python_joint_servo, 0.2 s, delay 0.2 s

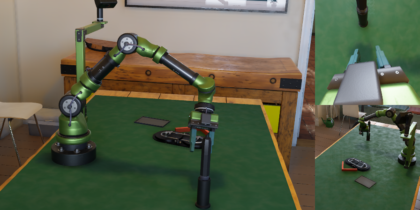R joints -4 37 -10 84 -49 72 68, 483 -140 887, -2 -52 -85, -98 -17 13, 48. Camera 495 -1532 1449, -11 95 -29, 99 12 3
arm.servo_j([-0.066, 0.650, -0.178, 1.463, -0.854, 1.263, 1.187])
arm.gripper.move(0.048)

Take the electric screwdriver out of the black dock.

arm.servo_j([-0.009, 0.771, -0.294, 1.303, -0.884, 1.249, 1.335])
